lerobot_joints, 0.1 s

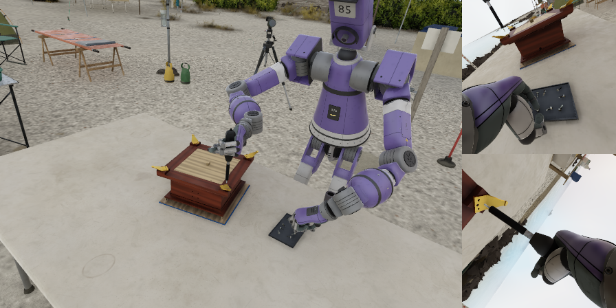R joints 77 37 -69 94 -18 -47 -7, 692 -158 299, 85 -52 -7, 52 85 -7, 0, tips 12 50 118, 20 32 117, 6 41 73, -10 38 71. L joints 58 26 -40 63 77 -68 -53, 518 131 26, -16 -7 -99, -41 91 0, 3, tips 18 -34 107, 18 -60 108, 7 -43 74, -10 -40 66. Torso joints 475. Base. Camera 1339 376 763, -71 -50 -49, -61 79 7
{"right_j1.pos": 76.9, "right_j2.pos": 36.8, "right_j3.pos": -69.5, "right_j4.pos": 94.0, "right_j5.pos": -17.9, "right_j6.pos": -46.5, "right_j7.pos": -7.0, "right_grip.pos": 0, "right_thumb_x.pos": 11.6, "right_thumb_y.pos": 50.1, "right_thumb_z.pos": 118.0, "right_index_x.pos": 20.1, "right_index_y.pos": 32.3, "right_index_z.pos": 117.2, "right_middle_x.pos": 6.0, "right_middle_y.pos": 41.2, "right_middle_z.pos": 73.1, "right_ring_x.pos": -9.8, "right_ring_y.pos": 38.0, "right_ring_z.pos": 70.6, "left_j1.pos": 58.0, "left_j2.pos": 26.4, "left_j3.pos": -39.7, "left_j4.pos": 63.0, "left_j5.pos": 76.5, "left_j6.pos": -67.6, "left_j7.pos": -53.1, "left_grip.pos": 3, "left_thumb_x.pos": 17.8, "left_thumb_y.pos": -34.0, "left_thumb_z.pos": 106.7, "left_index_x.pos": 18.1, "left_index_y.pos": -60.1, "left_index_z.pos": 108.0, "left_middle_x.pos": 6.5, "left_middle_y.pos": -43.3, "left_middle_z.pos": 74.1, "left_ring_x.pos": -10.1, "left_ring_y.pos": -40.2, "left_ring_z.pos": 66.1, "t1.pos": 474.7, "forward.pos": 0.0, "left.pos": 0.0, "turn_left.pos": 0.0}

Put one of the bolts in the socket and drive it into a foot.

{"right_j1.pos": 76.5, "right_j2.pos": 36.9, "right_j3.pos": -69.4, "right_j4.pos": 94.2, "right_j5.pos": -17.9, "right_j6.pos": -46.5, "right_j7.pos": -6.8, "right_grip.pos": 0, "right_thumb_x.pos": 28.5, "right_thumb_y.pos": 69.7, "right_thumb_z.pos": 106.3, "right_index_x.pos": 22.1, "right_index_y.pos": 22.4, "right_index_z.pos": 110.4, "right_middle_x.pos": 6.0, "right_middle_y.pos": 42.1, "right_middle_z.pos": 70.5, "right_ring_x.pos": -9.8, "right_ring_y.pos": 39.2, "right_ring_z.pos": 64.9, "left_j1.pos": 58.0, "left_j2.pos": 26.4, "left_j3.pos": -39.7, "left_j4.pos": 63.0, "left_j5.pos": 76.6, "left_j6.pos": -67.7, "left_j7.pos": -53.1, "left_grip.pos": 2, "left_thumb_x.pos": 17.9, "left_thumb_y.pos": -34.2, "left_thumb_z.pos": 106.7, "left_index_x.pos": 18.2, "left_index_y.pos": -59.7, "left_index_z.pos": 107.9, "left_middle_x.pos": 6.5, "left_middle_y.pos": -43.4, "left_middle_z.pos": 73.5, "left_ring_x.pos": -10.2, "left_ring_y.pos": -40.2, "left_ring_z.pos": 65.8, "t1.pos": 474.8, "forward.pos": 0.1, "left.pos": -0.1, "turn_left.pos": 0.0}
